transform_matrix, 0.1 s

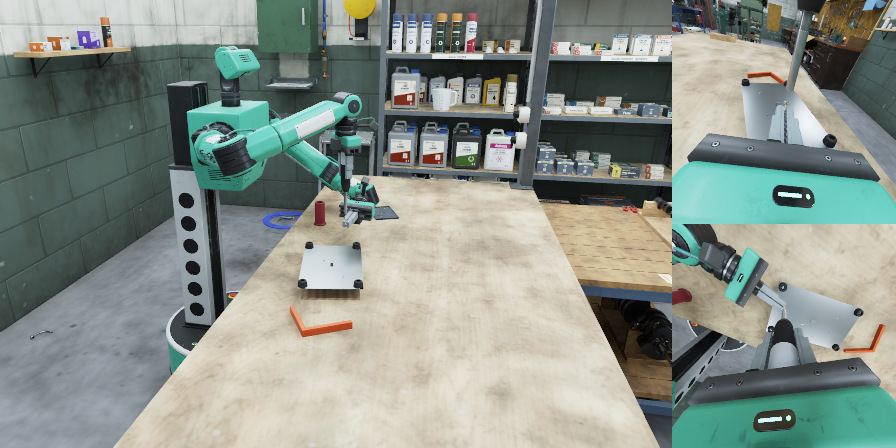R 559 -346 296, 0 0 -100, 62 -79 0, 31. L 562 -333 128, -17 -97 -15, -99 17 1, 2. Base. Camera 853 -1918 720, -19 92 -35, 98 20 0
right matrix: 0.787 0.617 -0.002 0.559 0.617 -0.787 -0.001 -0.346 -0.002 0.000 -1.000 0.296; gripper: 0.031
left matrix: -0.020 -0.985 -0.170 0.562 -0.145 0.171 -0.975 -0.333 0.989 0.005 -0.146 0.128; gripper: 0.002
base: 0.000 0.000 0.000

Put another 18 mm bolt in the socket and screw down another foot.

right matrix: 0.787 0.616 -0.001 0.559 0.616 -0.787 -0.002 -0.346 -0.002 0.001 -1.000 0.291; gripper: 0.021
left matrix: -0.026 -0.985 -0.168 0.561 -0.132 0.170 -0.976 -0.338 0.991 -0.003 -0.135 0.129; gripper: 0.000
